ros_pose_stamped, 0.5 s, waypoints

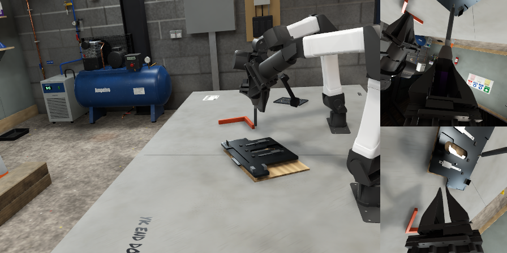R 352 -126 133, 13 36 -92, 44 81 38, 11. L 367 20 231, 68 -55 -49, 58 81 -10, 31. Camera 276 1222 540, 25 -91 -32, -97 -23 -10
right_pose: {position: {x: 0.3518, y: -0.1260, z: 0.1325}, orientation: {x: 0.236, y: 0.952, z: 0.196, w: 0.018}}
right_gripper: {position: 0.0108}
left_pose: {position: {x: 0.3668, y: 0.0198, z: 0.2311}, orientation: {x: 0.238, y: 0.831, z: -0.195, w: 0.463}}
left_gripper: {position: 0.0310}

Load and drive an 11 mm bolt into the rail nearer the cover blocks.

right_pose: {position: {x: 0.3603, y: -0.0521, z: 0.0825}, orientation: {x: 0.046, y: 0.985, z: 0.141, w: 0.084}}
right_gripper: {position: 0.0109}
left_pose: {position: {x: 0.3529, y: 0.0618, z: 0.1771}, orientation: {x: 0.294, y: 0.849, z: -0.149, w: 0.413}}
left_gripper: {position: 0.0214}
